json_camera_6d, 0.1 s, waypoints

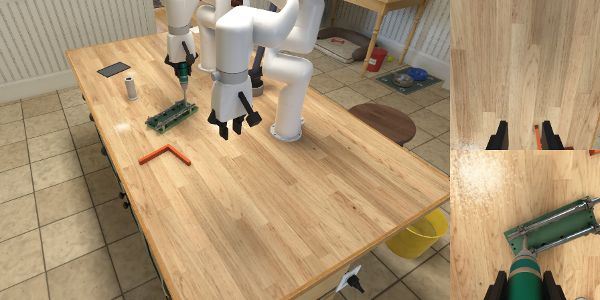R -165 -313 1224, 1 76 65, -89 31 -35, 37. L 15 -60 835, -1 75 66, -83 36 -43, 34. Camera 771, 0 -76 -66
{"right": {"position": [-0.165, -0.313, 1.224], "rotation": [0.462, 0.577, -0.674, -0.887, 0.306, -0.346], "gripper": 0.037}, "left": {"position": [0.015, -0.060, 0.835], "rotation": [0.558, 0.548, -0.623, -0.830, 0.361, -0.425], "gripper": 0.034}}

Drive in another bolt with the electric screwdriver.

{"right": {"position": [-0.165, -0.311, 1.228], "rotation": [0.460, 0.580, -0.673, -0.888, 0.301, -0.347], "gripper": 0.000}, "left": {"position": [0.015, -0.060, 0.834], "rotation": [0.558, 0.548, -0.623, -0.830, 0.361, -0.425], "gripper": 0.034}}
